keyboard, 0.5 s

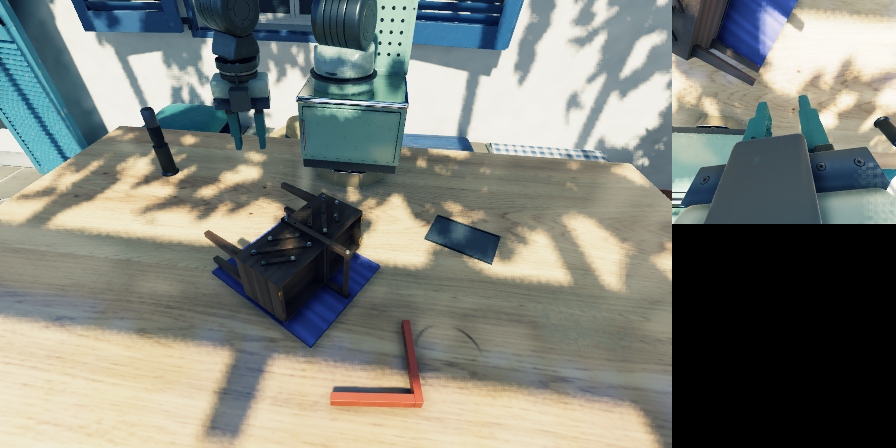R -166 295 580, -1 100 2, -99 -1 -12, 35. Camera 502, 1 66 75, 100 -1 0

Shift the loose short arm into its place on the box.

> d92 f14 s61 e3 x4
